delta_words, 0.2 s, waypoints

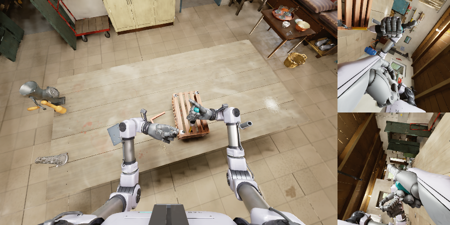R 102 509 173, -63 -46 -62, -74 14 65, 0, tips 69 94 79, 21 32 68, 5 29 61, -10 28 59, -27 39 71. L 13 465 81, 43 -77 -47, -88 -46 -5, 2, tips 16 -34 109, 22 -58 110, 5 -44 74, -11 -40 66, -27 -37 59. Base. Head 0 69. Camera 869, 0 93 36, 100 0 0

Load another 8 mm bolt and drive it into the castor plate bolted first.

R right 0 tipaway 0 open 1t495502500i500502496m500504497r500503496l500500497 L right 0 close 1t500500500i500500500m500500500r500500500l500500500
